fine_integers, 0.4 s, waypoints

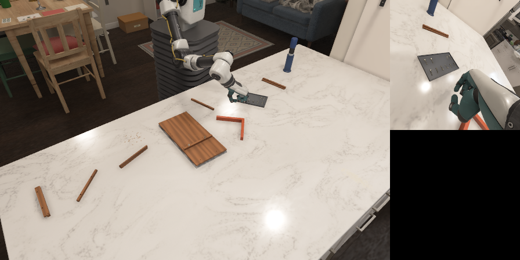R 590 -296 45, 0 0 -100, 65 76 0, 0, tips 17 36 106, 18 58 108, 7 43 74, -10 40 66, -21 39 60. Base. Camera 1138 -1235 832, -49 56 -67, 76 65 -1
59022,-29602,4472,10890,29451,5,26,1738,3550,10607,1835,5838,10808,670,4314,7369,-959,4011,6583,-2132,3898,5975,0,0,0

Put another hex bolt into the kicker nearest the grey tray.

59023,-29622,4453,10900,29449,-4,0,1715,3506,10682,1826,5857,10817,667,4320,7343,-963,4041,6585,-2134,3910,5983,4693,10564,-1166
